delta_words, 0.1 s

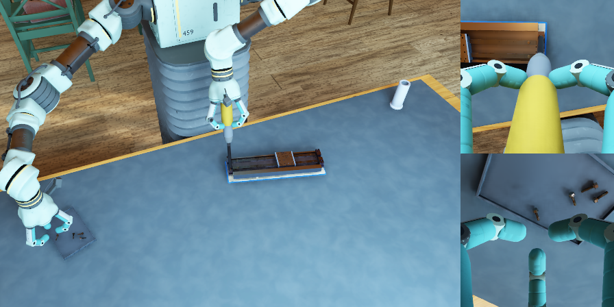R -492 945 582, 0 100 0, 65 0 -76, 26, tips 0 -21 133, 18 10 133, -18 10 133. L -7 809 862, 9 95 -29, -81 -10 -59, 25, tips 0 21 131, 17 -10 132, -17 -11 131. Base. Camera 986, 0 73 68, 100 0 0

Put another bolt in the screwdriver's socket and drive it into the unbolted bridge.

R right 0 open 1t500500500i499500500m500500500 L right 2 away 2 tipaway 0 close 15t501486491i480513483m516509488 B500500500
